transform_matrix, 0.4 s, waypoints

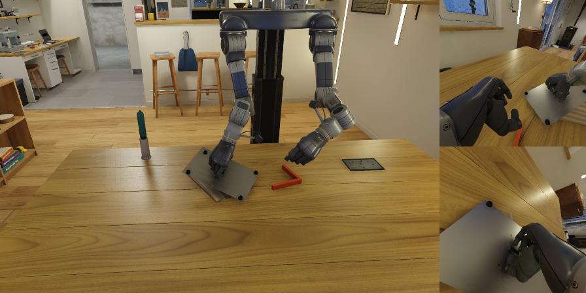R 542 -296 51, -29 -17 -94, 87 -46 -18, 11, tips 18 28 107, 17 66 108, 6 43 74, -10 40 66, -21 39 59. L 621 -59 156, -32 -59 -74, -85 53 -5, 14, tips 17 -26 106, 17 -67 107, 7 -44 74, -10 -40 66, -22 -39 59. Base. Camera 1568 -333 677, -90 3 -44, 4 100 -2
right matrix: 0.401 0.869 -0.289 0.542 0.872 -0.459 -0.169 -0.296 -0.280 -0.184 -0.942 0.051; gripper: 0.011; thumb: 0.018 0.028 0.107; index: 0.017 0.066 0.108; middle: 0.006 0.043 0.074; ring: -0.010 0.040 0.066; little: -0.021 0.039 0.059
left matrix: -0.418 -0.849 -0.323 0.621 -0.611 0.526 -0.591 -0.059 0.672 -0.050 -0.739 0.156; gripper: 0.014; thumb: 0.017 -0.026 0.106; index: 0.017 -0.067 0.107; middle: 0.007 -0.044 0.074; ring: -0.010 -0.040 0.066; little: -0.022 -0.039 0.059
base: 0.000 0.000 0.000

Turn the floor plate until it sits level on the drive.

right gripper: 0.002; thumb: 0.018 0.033 0.106; index: 0.018 0.057 0.108
left gripper: 0.015; ring: -0.010 -0.041 0.066; little: -0.021 -0.039 0.059
